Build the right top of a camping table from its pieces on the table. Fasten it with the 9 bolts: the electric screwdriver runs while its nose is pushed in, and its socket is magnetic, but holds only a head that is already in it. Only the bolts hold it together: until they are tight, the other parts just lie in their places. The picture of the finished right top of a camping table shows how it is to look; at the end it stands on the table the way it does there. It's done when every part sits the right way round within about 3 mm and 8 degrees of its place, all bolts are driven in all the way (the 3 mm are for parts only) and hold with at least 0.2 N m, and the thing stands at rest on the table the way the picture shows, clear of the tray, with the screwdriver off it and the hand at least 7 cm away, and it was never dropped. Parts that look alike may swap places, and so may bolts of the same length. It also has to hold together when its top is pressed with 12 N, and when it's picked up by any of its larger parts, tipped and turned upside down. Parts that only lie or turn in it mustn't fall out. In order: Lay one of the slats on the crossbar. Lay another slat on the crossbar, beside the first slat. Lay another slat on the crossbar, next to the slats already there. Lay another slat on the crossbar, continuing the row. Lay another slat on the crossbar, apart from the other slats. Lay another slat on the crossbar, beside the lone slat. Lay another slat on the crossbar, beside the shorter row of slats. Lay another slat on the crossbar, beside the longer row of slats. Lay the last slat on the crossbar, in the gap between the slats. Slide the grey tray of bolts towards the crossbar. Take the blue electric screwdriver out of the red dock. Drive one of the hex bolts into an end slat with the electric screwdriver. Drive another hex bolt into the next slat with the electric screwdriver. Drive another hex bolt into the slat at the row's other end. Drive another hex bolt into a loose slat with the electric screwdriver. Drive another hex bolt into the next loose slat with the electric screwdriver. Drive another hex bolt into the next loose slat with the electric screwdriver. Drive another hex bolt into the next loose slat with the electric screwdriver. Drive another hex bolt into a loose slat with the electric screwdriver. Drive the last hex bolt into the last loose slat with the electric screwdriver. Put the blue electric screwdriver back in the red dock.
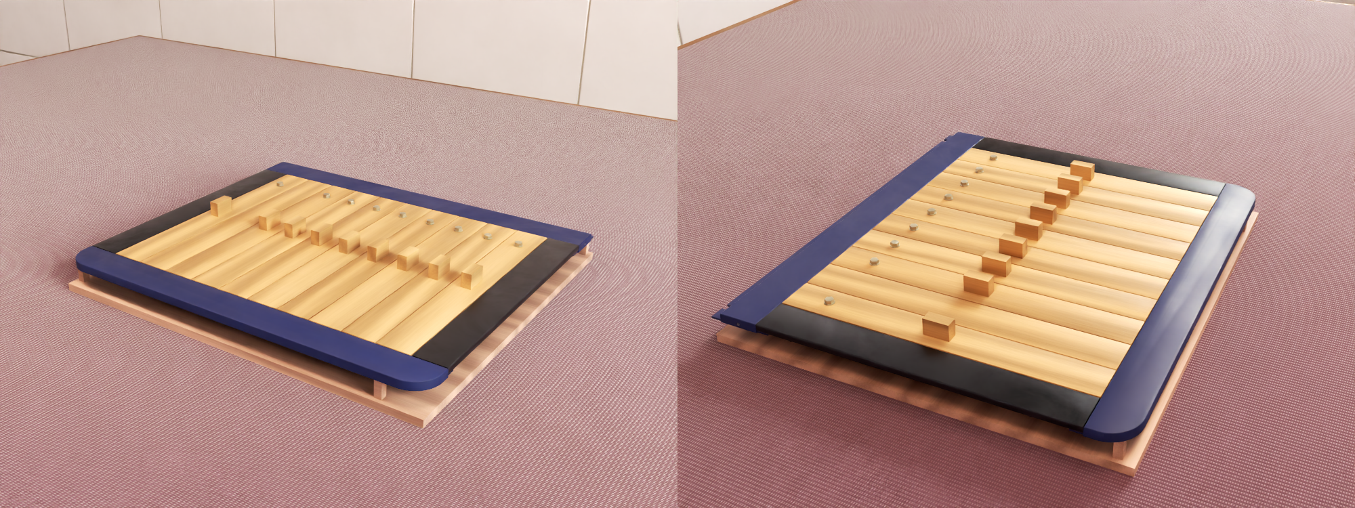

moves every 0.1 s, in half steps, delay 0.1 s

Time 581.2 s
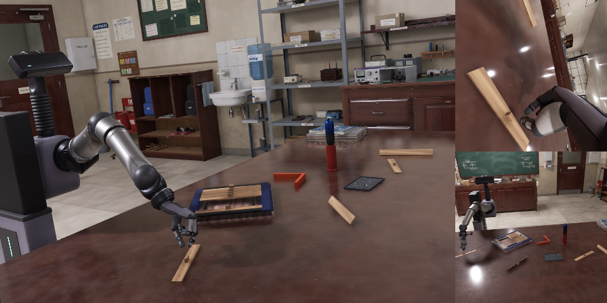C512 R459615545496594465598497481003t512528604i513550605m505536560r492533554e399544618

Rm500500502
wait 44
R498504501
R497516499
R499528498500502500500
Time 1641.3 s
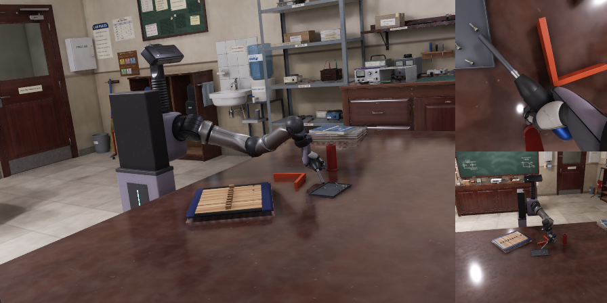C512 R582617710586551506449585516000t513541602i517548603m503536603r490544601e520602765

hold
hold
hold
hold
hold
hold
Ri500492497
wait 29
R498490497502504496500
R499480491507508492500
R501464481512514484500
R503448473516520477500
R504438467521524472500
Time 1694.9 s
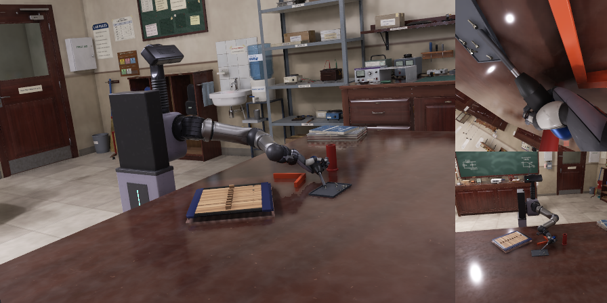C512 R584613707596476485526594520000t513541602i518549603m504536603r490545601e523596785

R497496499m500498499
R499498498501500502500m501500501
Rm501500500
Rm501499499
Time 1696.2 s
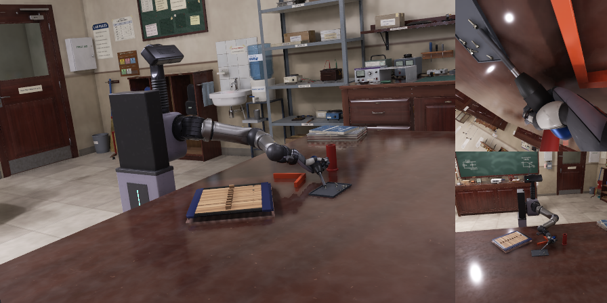C512 R584613707596476485526594521000t513541602i518549603m504537604r490545601e523596784

Rm500495497
hold
Rm500499499
Rm500498499
hold
Rm501499500
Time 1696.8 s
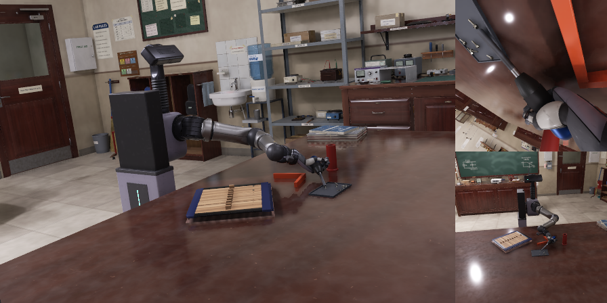C512 R584613707596476485526594521000t513541602i518549603m503536603r490545601e523596784

hold
hold
Rm500496498
Rm500495497
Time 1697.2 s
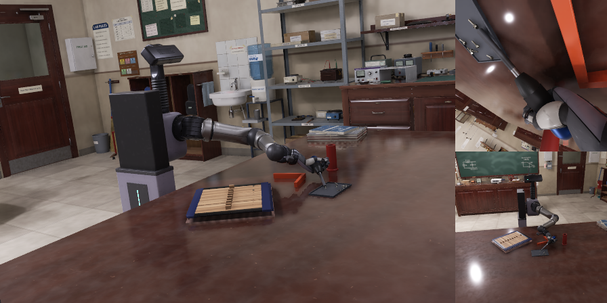C512 R584613707596476485526594521000t514541602i518549603m504537604r490545601e523596784

hold
Rm500499499
hold
hold
Rm501499500
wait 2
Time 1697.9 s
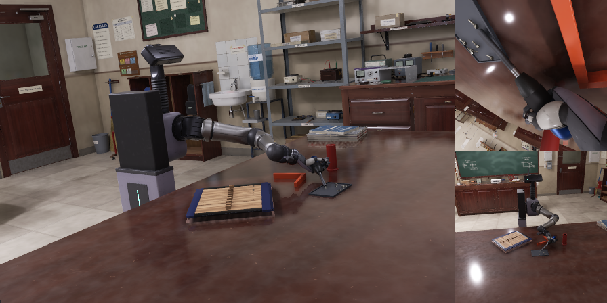C512 R584613707596476485526594521000t513541602i518549603m504536603r490545601e523596784

Rm500496498
Rm500495497
Rm500496498
Ri500493498m500499500
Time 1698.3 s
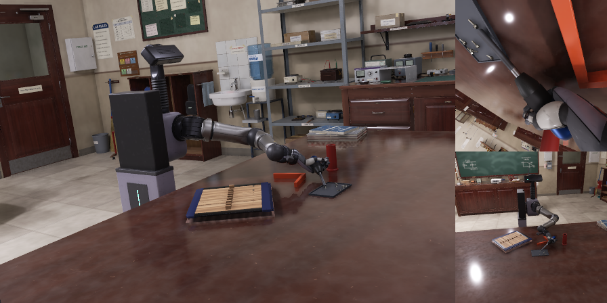C512 R584613707596476485526594521000t513541602i518549603m503536603r490545601e523596784

Rm500498499
Rm501500500
Ri499494498
Rm501499500
Rm500496498
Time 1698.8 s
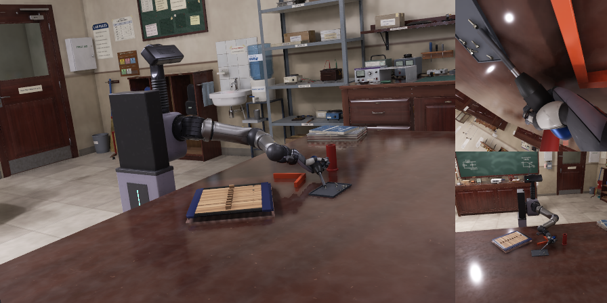C512 R584613707596476485526594521000t513541602i518549603m504537603r490545601e523596784

Rm500495497
Rm500497498
Ri500493498m501499500
Rm500496498
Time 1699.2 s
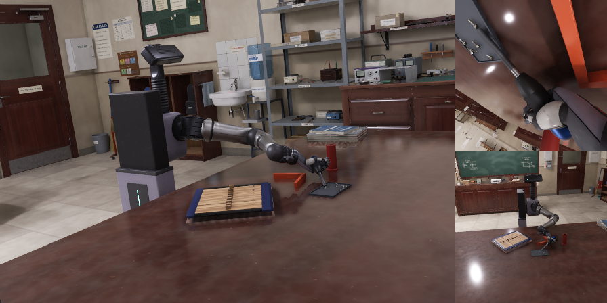C512 R584613707596476485526594521000t514541602i518549603m504536603r490545601e523596784

Rm500498499
Rm500496497
hold
Rm500499500
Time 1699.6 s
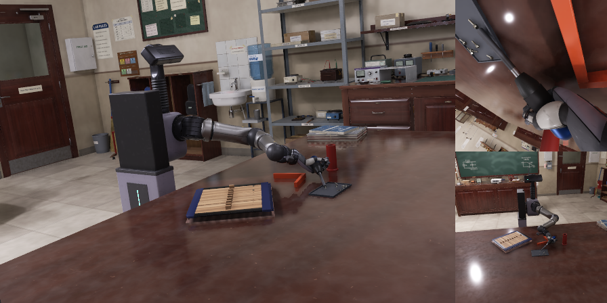C512 R584613707596476485526594521000t513541602i518549604m503535603r490545601e523596784

Rm500500501
R499496498501502502500
R498498497
R499498494m501498499
hold
R498498497m501497498
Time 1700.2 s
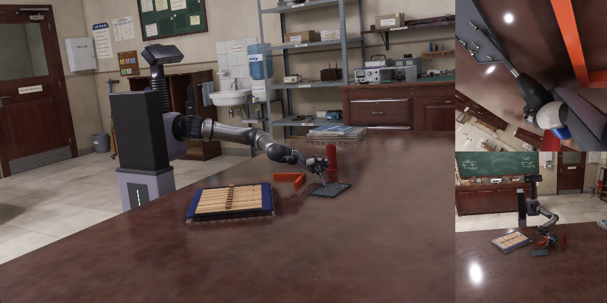C512 R584613706596477485526594521000t513541602i518549604m503536604r490545601e523596784

R498496497m500496497
R498496497m500495496
R500496496m500495497
R500498496i499493497m500498499
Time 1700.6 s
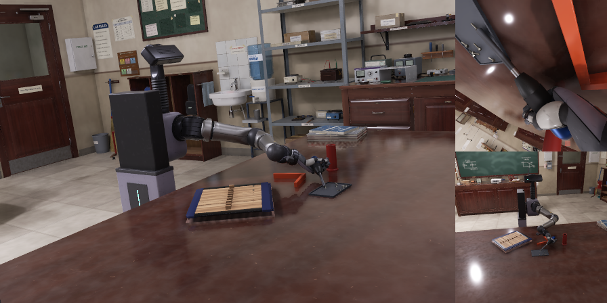C512 R584613705596477484526594521000t513541602i518549604m504535602r490545601e524596783

R500498493
R498498492m500499500
R497496490m500499500
R496496489
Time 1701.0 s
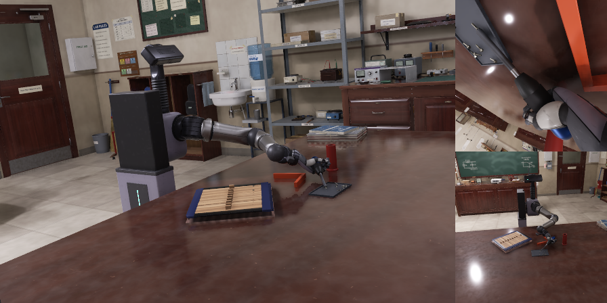C512 R584613704596477484526594521000t513541602i518548603m503536603r490545601e524596782

R496496486
R498496485m501499500
R500496484
R499496482
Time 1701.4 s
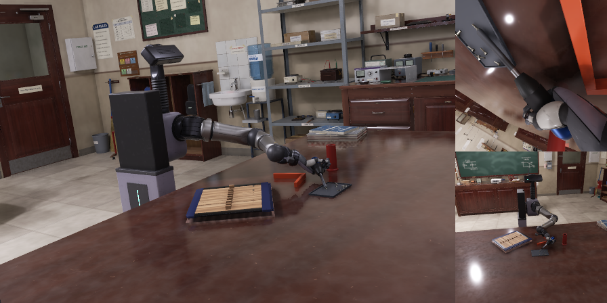C512 R584613702596477484526594521000t513541602i518548603m503536603r490545601e524596780

R498496480m500496498
R498496480m500495497
R499496478m500496498
R499496478m500499500
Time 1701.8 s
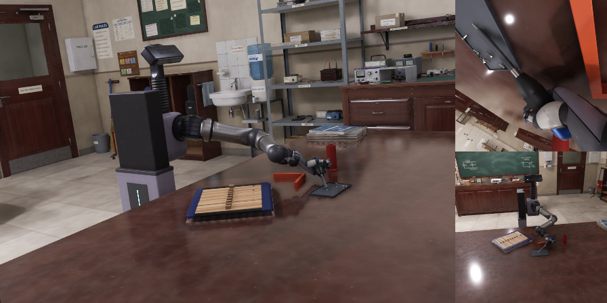C512 R584613699596477484526594521000t513541602i518548603m503535603r490545601e524596777

R499498478m500498499
R498496476m501500500
R498496476
R497494474
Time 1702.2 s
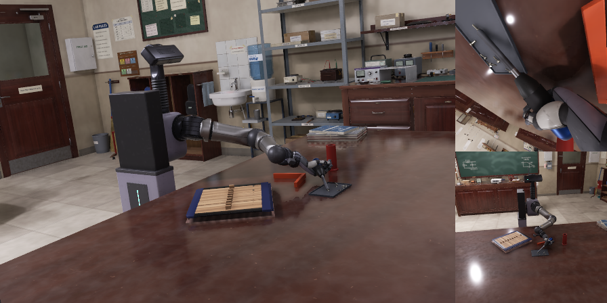C512 R584613695596477485526594521000t513541602i518548603m503536603r490545601e524595773

R498496476m500496498
R499494475m500495497
R499494475503500501500m500497498
R498494476m500499500
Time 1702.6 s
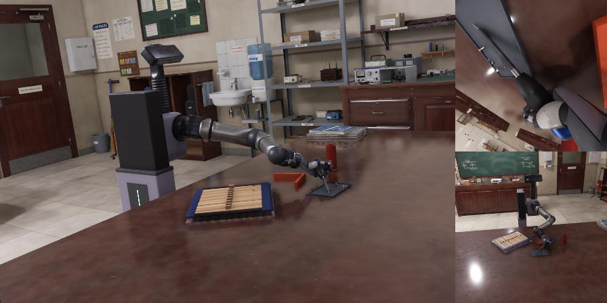C512 R584613690596477484526594521000t513541602i518548603m503536603r490545601e523595768

R498494476m500497498
R498494476m501500500
R499496478m501500500
R498496476
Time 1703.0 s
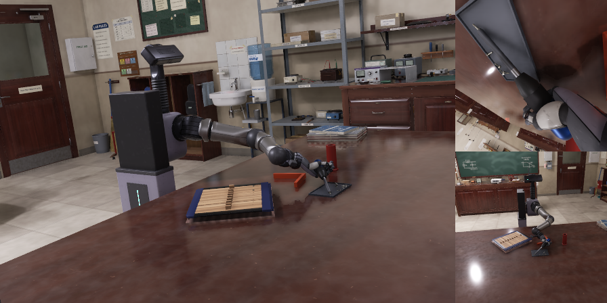C512 R584613686596477484526594522000t513541602i518548603m503536603r490545601e523594764

R495496480m500496498
R493496483501496502500
R485498490501490502500
R475500496500480500500m501501501
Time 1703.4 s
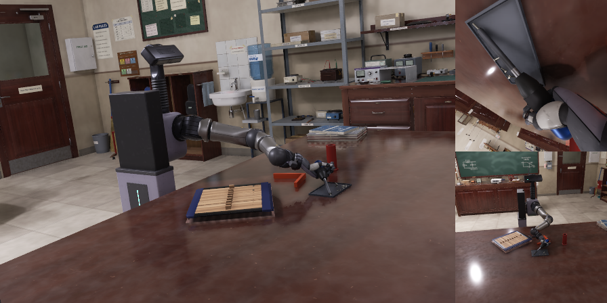C512 R583612682596477484526594523000t513541602i518548603m503535603r490545601e522593760

R472498500498478501500
Rm501499500
Rm500496498
Rm500495497
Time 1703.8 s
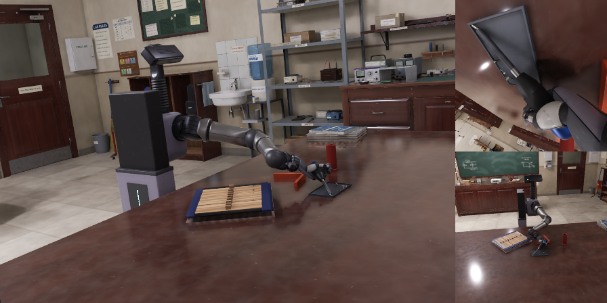C512 R580613682597477494523594525000t513541602i518548603m504537604r490545601e521593755

Rm500496498
Rm501499500
Rm500498499
R498498501500500500500m501500500
